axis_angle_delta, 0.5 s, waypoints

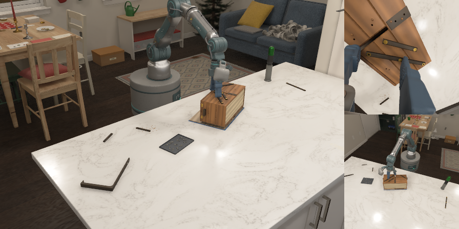R 538 -426 914, 11 -18 -98, 49 -85 22, 85. Base. Camera 915 -2038 1674, -32 82 -47, 93 36 -1

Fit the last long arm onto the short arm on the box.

position: 0.1 0.0 3.2
